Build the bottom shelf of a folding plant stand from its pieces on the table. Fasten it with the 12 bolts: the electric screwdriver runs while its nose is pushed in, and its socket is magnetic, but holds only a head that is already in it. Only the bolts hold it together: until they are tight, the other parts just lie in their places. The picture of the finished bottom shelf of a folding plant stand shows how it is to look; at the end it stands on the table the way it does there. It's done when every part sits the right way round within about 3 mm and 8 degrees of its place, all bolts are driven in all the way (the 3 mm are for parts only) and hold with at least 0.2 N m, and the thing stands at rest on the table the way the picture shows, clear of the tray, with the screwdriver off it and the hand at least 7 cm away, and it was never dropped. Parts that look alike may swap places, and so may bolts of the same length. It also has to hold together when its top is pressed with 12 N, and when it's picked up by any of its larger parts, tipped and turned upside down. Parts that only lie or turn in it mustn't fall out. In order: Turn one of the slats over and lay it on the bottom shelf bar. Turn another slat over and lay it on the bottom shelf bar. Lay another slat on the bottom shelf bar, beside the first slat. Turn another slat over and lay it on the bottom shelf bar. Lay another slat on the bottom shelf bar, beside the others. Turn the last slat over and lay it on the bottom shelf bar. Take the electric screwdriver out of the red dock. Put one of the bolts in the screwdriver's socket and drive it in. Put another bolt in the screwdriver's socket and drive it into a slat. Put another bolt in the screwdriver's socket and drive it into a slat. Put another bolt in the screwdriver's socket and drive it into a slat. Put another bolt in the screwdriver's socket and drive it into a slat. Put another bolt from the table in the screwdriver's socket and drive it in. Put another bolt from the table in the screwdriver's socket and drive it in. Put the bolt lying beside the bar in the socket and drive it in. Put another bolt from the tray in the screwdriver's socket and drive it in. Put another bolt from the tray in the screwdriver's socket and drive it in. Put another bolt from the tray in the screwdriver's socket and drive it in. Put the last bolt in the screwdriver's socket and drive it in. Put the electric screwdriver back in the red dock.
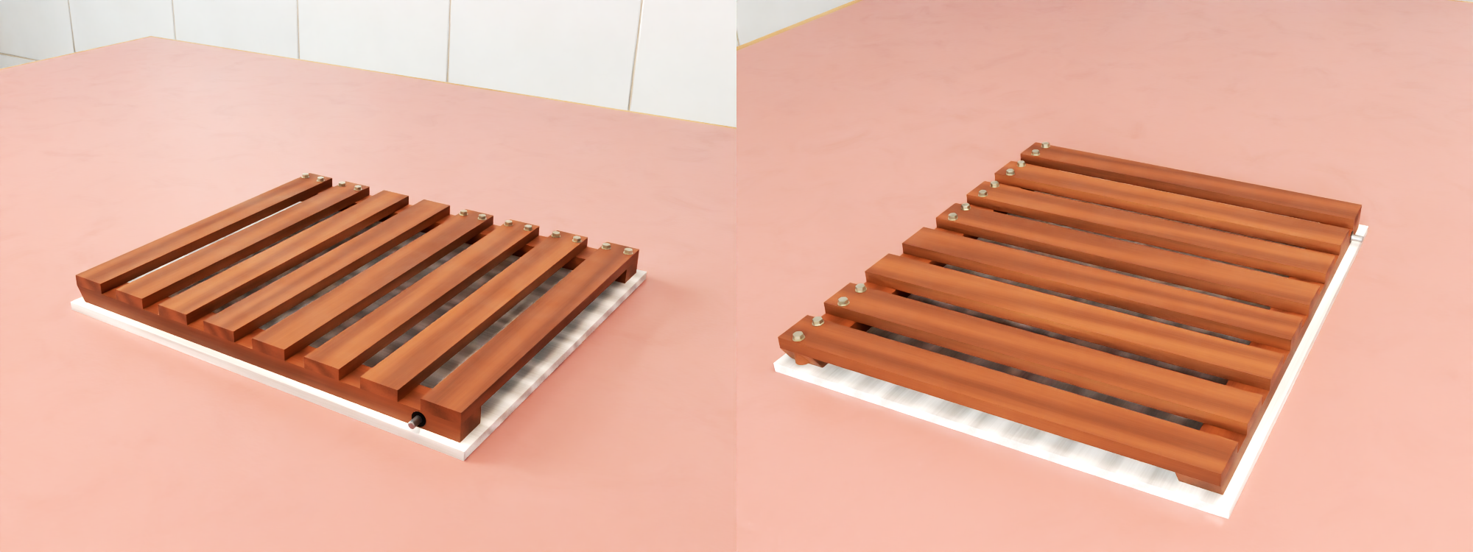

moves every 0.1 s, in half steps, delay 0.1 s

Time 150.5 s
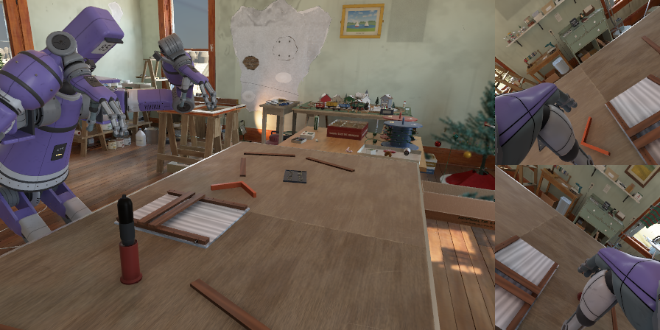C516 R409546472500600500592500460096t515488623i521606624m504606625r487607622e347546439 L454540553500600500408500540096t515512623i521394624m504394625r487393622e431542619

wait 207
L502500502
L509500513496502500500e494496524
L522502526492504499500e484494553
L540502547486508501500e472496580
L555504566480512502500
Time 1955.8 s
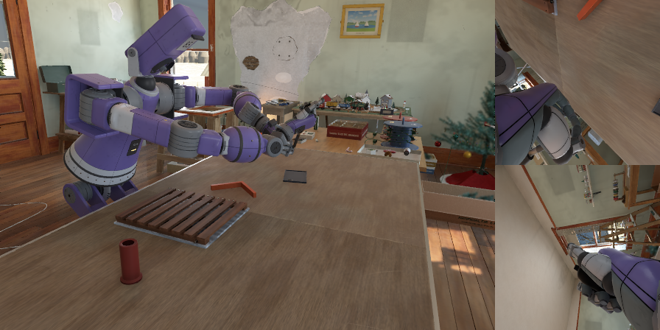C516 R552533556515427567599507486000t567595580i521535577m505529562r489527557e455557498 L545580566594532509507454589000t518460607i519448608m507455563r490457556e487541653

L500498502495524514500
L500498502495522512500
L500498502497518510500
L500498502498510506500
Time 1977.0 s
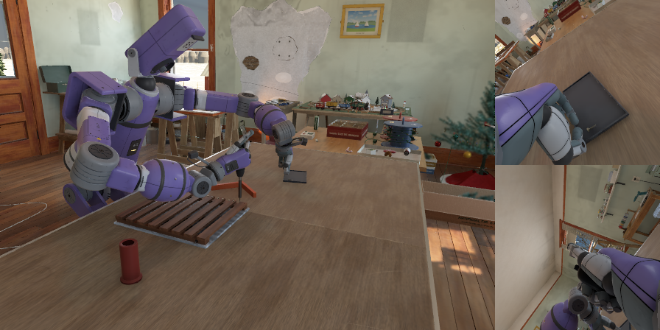C516 R497565528519464591595484474000t567595580i521535577m505529562r489527557e408565452 L541614590499600493481493402000t518464606i518442608m506457574r490460566e498548629

hold
hold
hold
hold
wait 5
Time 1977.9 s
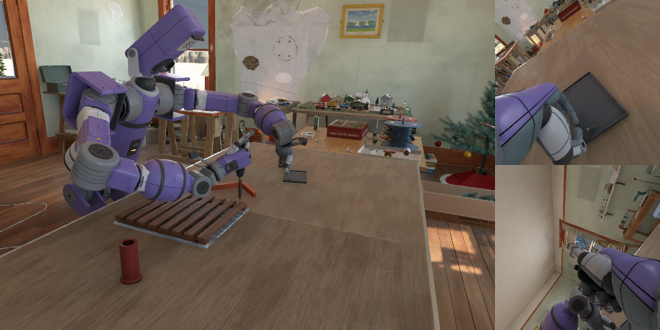C516 R497565528519464591595484474000t567595580i521535577m505529562r489527557e408565452 L541614590499600493481493402000t518464606i518442608m506457574r490460566e498548629

hold
hold
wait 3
R500500500500502500500 L508506501
R502502500498504502500e500500502 L516514499
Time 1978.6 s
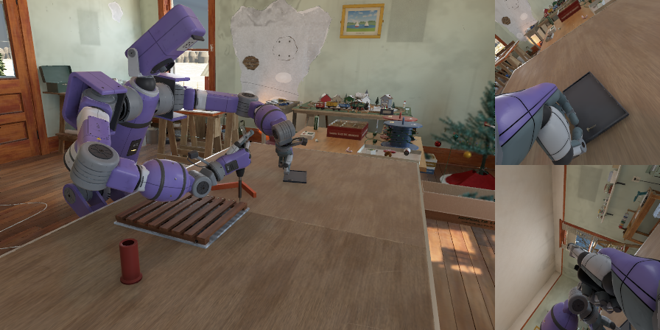C516 R497565527519464591595484474000t567595580i521535577m505529562r489527557e408565452 L541614590499600493481493402000t518464606i518442608m506457574r490460566e498548629

R502504500498504502500 L520520498
R502502500500500500500 L520522498
R500502502500498500500 L512520497
R500500502498498500500 L504516498
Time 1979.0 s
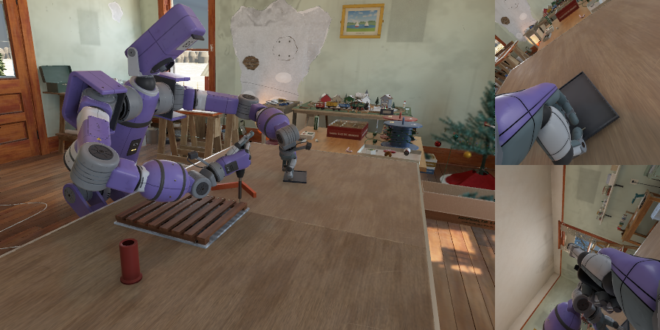C516 R497565527521464591595485472000t567595580i521535577m505529562r489527557e408566452 L546618589498600494481493402000t518464606i518442608m506457574r490460566e498550626

R498502500498498500500 L500512500
R498502500500496500500 L500508500
R500502500
hold
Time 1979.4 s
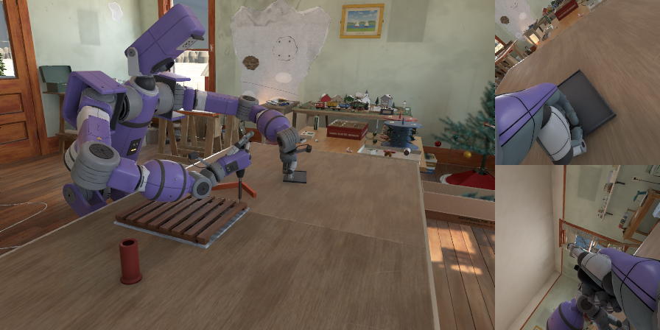C516 R497566528519464591595485474000t567595580i521535577m505529562r489527557e408565452 L546621589499600493481493402000t518464606i518442608m506457574r490460566e498551625

hold
Lt500501501
hold
hold
Lt500501502
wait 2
R500498498
R500496498 L500502500502500500500t500500501i500502500
R500496498500498500500 Lt500497500i501505500
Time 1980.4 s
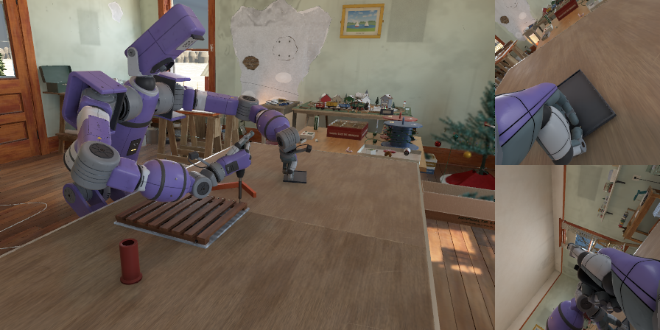C516 R497566528519465592596485475000t567595580i521535577m505529562r489527557e408565452 L546620589499600493481493402000t517463606i518442608m506457574r490460566e498551625

R498496500500494500500
Lt500496500i501505500
R500500500500500500500 Lt500497500i500503500
Lt500501500i500501500
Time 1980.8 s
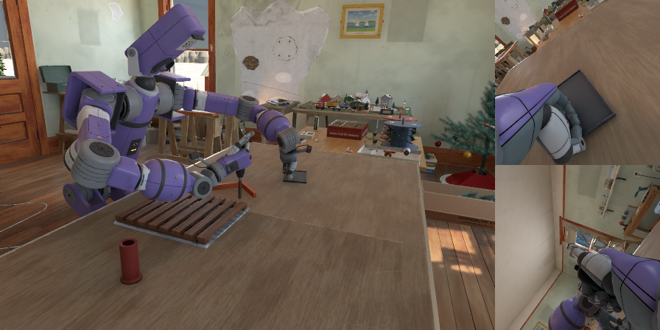C516 R497565527516464592596485477000t567595580i521535577m505529562r489527557e408564452 L546621589499600494481494402000t517461606i519447608m506457574r490460566e498551625

R500500500498504500500 Lt500499498i500503498m500500499r500500499
R500500500 Lt501496497i501505496m500500497r500500497
R500502500500502500500 Lt501495497
R502502500500502500500 Li501505497m500500497r500500497
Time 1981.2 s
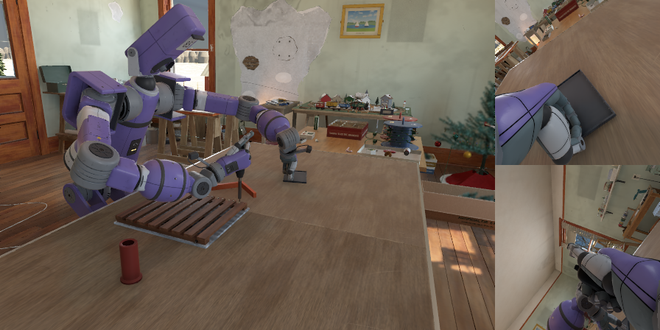C516 R497566527518464592596485475000t567595580i521535577m505529562r489527557e408565452 L546621589499600494481494402000t517461606i519448608m507457573r490459565e498551625

Lm500500497r500500497
Lm500500497
Lm500500497r500500497
L500498500m500500497r500500497
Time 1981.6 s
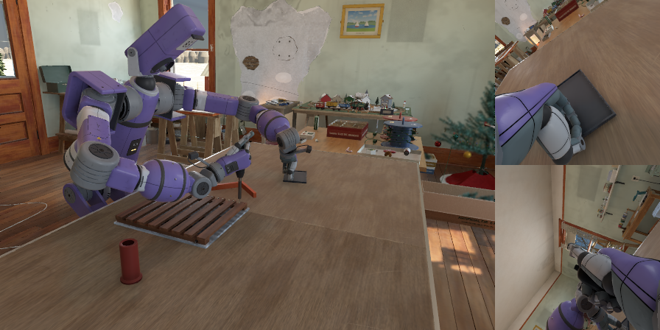C516 R497566527519464591595485474000t567595580i521535577m505529562r489527557e408565452 L546621589499600494481494402000t517461606i519448608m507456569r490459561e498551624

L500492500m500500497
L500484498m500500497r500499497
L500480498m500500497
L500478500m500499498
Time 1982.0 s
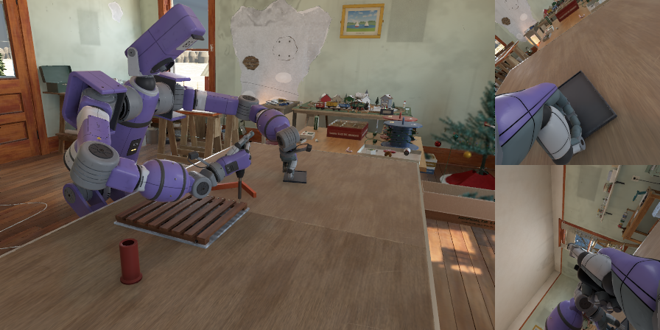C516 R497566527519465592595485474000t567595580i521535577m505529562r489527557e408565452 L546619589499600494481494402000t517461606i519448608m507456566r490459559e498551625

L500478502m500499498r500499499
L500486502
L500494500r499499499
hold
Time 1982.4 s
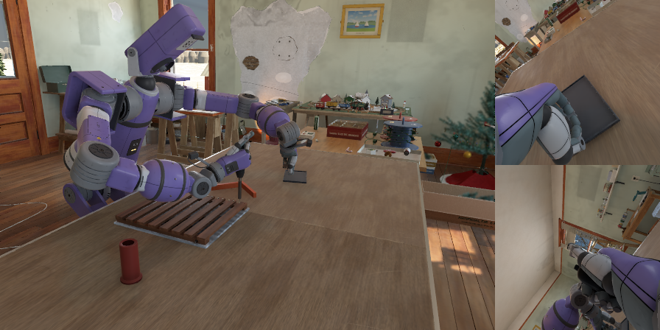C516 R497566527519465592595485474000t567595580i521535577m505529562r489527557e408565452 L546615589499600494481494402000t517461606i519448608m507455563r490458556e499549626

hold
hold
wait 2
Lt501493497i502506497
Lt501489494i502511493m500500501r501500501
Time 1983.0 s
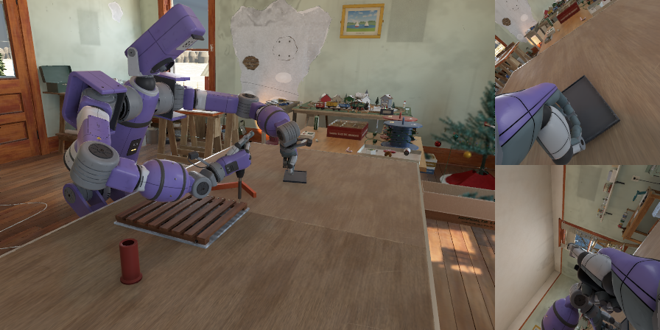C516 R497566527519465592595485474000t567595580i521535577m505529562r489527557e408565452 L546615589499600494481494402000t517461606i519448608m507455563r489457556e499549626

Lt502485491i503514490
Lt502485490
Lt503484490i503515489
Li503515489m500500499r500500499
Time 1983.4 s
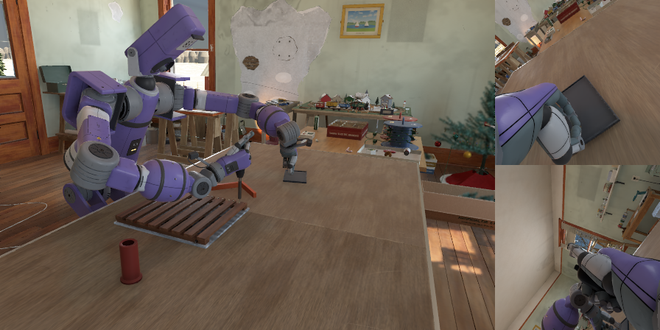C516 R497566527519465592595485474000t567595580i521535577m505529562r489527557e408565452 L546615589499600494481494402000t517460606i519448608m507455564r490457557e499549626

hold
hold
hold
hold
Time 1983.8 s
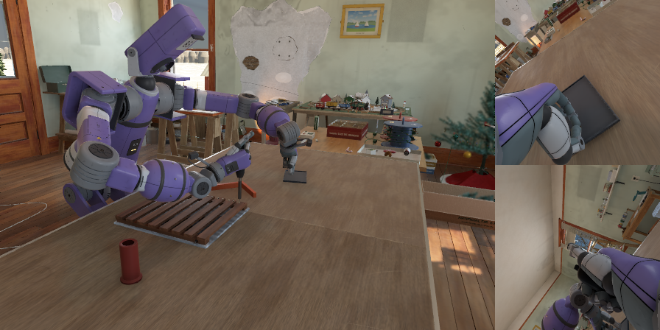C516 R497566527519465592595485474000t567595580i521535577m505529562r489527557e408565452 L546615589499600494481494402000t517460606i519448608m507455563r490457556e499549626

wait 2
R500500500
R500498500
R500494498
R500494498500502500500
R502496500500504498500 Li503515489
R502500502
R500500502500500500500
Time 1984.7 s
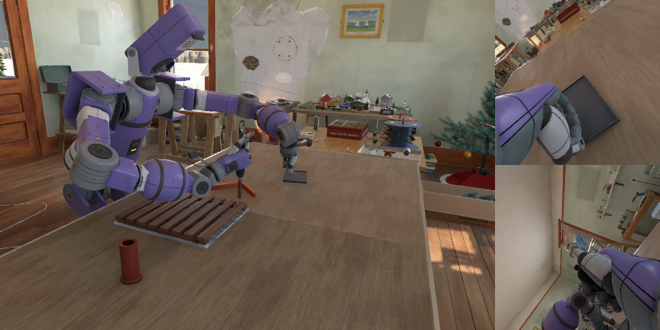C516 R497565527520464591595485473000t567595580i521535577m505529562r489527557e408565452 L546615589499600494481494402000t517460606i519448608m507455563r490457556e499549626

R500500500
R500500500498498500500
R500502502498496500500
hold
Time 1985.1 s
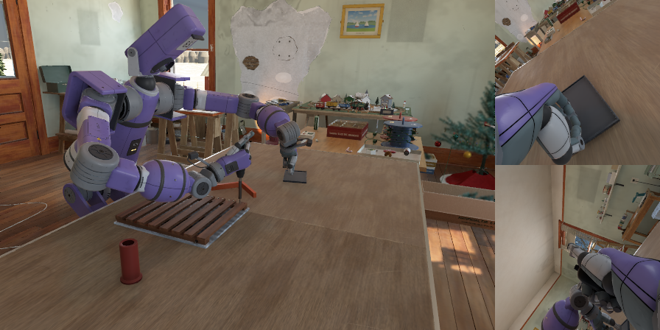C516 R497565527520464591595485473000t567595580i521535577m505529562r489527557e408565452 L546615589499600494481494402000t517460606i519448608m507455563r490457556e499549626

R500500500500498500500
R500498500
hold
hold
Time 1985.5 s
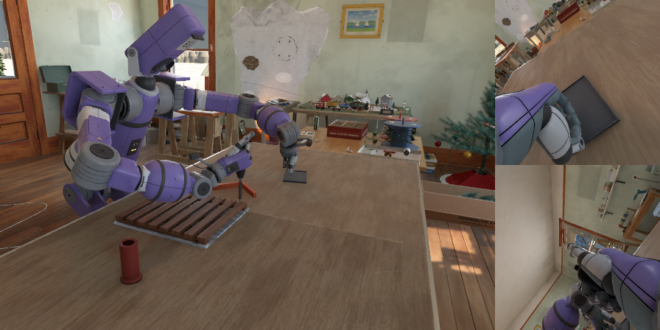C516 R497566527518464591596485475000t567595580i521535577m505529562r489527557e408565452 L546615589499600494481494402000t517460606i519448608m507455563r490457556e499549626

hold
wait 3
R498500500 L500496500
R498504500 L500482500
R500508502 L500470500500504500500
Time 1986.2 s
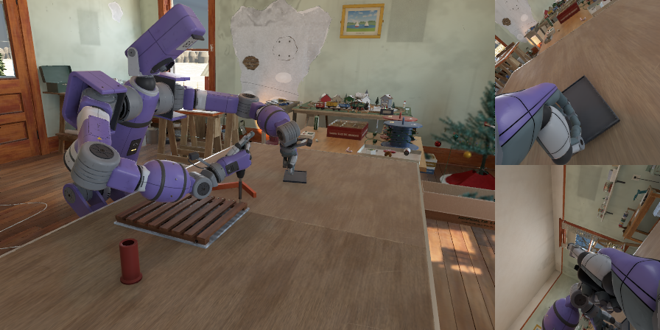C516 R497566527518464591596485475000t567595580i521535577m505529562r489527557e408565452 L546614589499600494481494402000t517460606i519448608m507455563r490457556e499549626

R500512502 L500464498500516500500
R500512500e506498500 L500468496500528500500
R500512500 L498480494500534500500e496480522
R500516500 L498492496500536500500
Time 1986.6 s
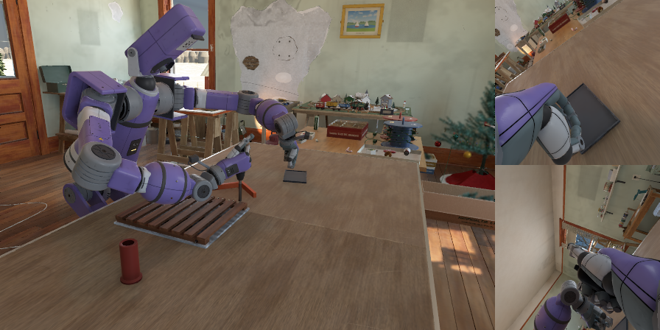C516 R497568527518464592596484475000t567595580i521535577m505529562r489527557e409565453 L546607588498600494470494405000t517460606i519448608m507455563r490457556e498546628

R500516498 L498494494500538500500
R500514498 L498494494500536502500
R500514498 L498494494500536500500
L498496494500536500500
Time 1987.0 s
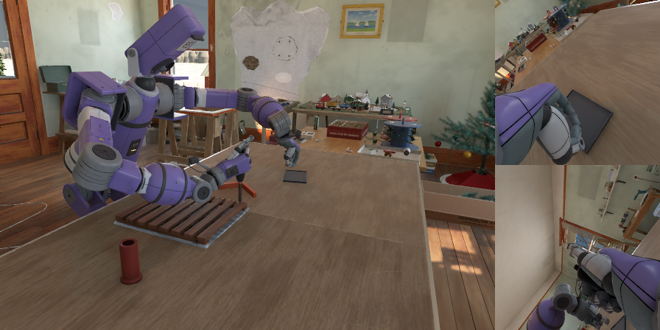C516 R497569528518465592595484475000t567595580i521535577m505529563r489527558e409566453 L545606587496600495445494416000t517460606i519448608m507455563r490457556e497543633

L498496494500538500500
R500514498 L498494494500536500500
L498494494498536500500e490488523
L499494492498538500500
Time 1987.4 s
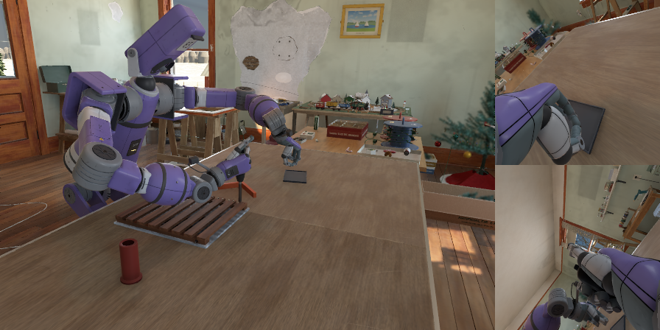C516 R497569528518465592595484475000t567595580i521535577m505529563r489527558e409566453 L544604586495600497423494437000t517460606i519448608m507455563r490457556e495542638

R500514498 L499494492500538500500
L497496492500536500500
L498494494500536500500
R502514498 L498494494500536500500
